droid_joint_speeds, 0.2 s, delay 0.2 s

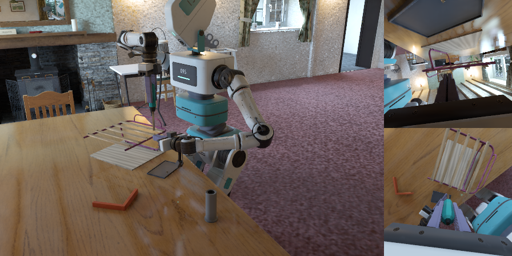R joints 121 3 -90 87 -59 93 -36, 363 56 1079, 0 0 -100, -87 -50 0, 28. L joints 13 54 -35 109 -47 54 -89, 362 70 897, 0 -99 -16, 100 0 0, 2. Torso joints 328. Base. Camera 1086 1335 1477, -56 -76 -35, -80 60 -2

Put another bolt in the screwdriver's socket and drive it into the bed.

[-0.03, -0.01, -0.03, 0.03, -0.03, -0.04, 0.02, 1.00, 0.00, 0.01, 0.00, 0.01, 0.00, 0.00, 0.01, 1.00, 0.000, 0.000, 0.000, 0.00]
